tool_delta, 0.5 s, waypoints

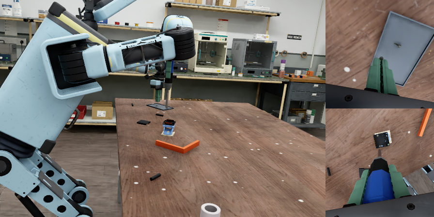R 39 157 1291, 0 100 0, -18 0 -98, 33. L -3 369 1754, 0 100 -5, 61 4 79, 2. Base. Camera 422, 2 23 97, 100 -7 0

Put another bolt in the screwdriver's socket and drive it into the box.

R500498498500500500469 L455458483518480580499 B500500500
